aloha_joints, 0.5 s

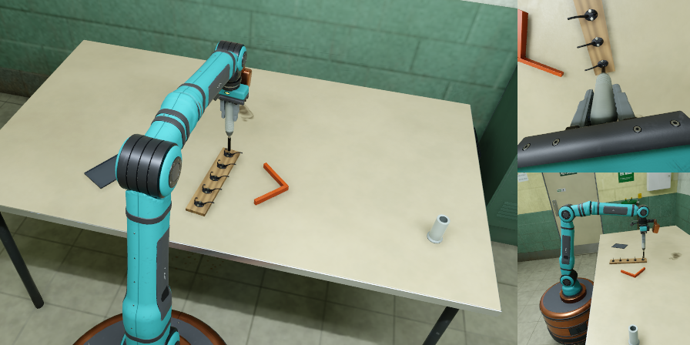R joints -21 8 92 0 80 4, 700 242 183, 1 0 -100, -29 96 0, 30. Base. Camera -300 -555 1199, 59 39 -71, 60 -80 5
[-0.363, 0.148, 1.599, -0.007, 1.389, 0.067, 0.27, 0.000, 0.000, 0.000]

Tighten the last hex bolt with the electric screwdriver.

[-0.362, 0.151, 1.621, -0.007, 1.364, 0.066, 0.01, 0.000, 0.000, 0.000]
